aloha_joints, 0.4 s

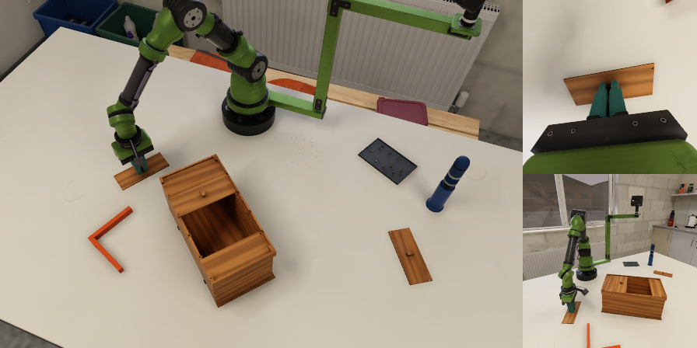R joints 22 30 -13 115 1 42 69, 317 -208 17, 0 0 -100, 84 -54 0, 7. Camera 871 370 1014, -54 -20 -82, -36 93 1
[0.393, 0.526, -0.226, 2.009, 0.012, 0.727, 1.204, 0.08]

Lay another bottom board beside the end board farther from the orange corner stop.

[0.391, 0.521, -0.229, 2.009, 0.008, 0.734, 1.203, 0.00]
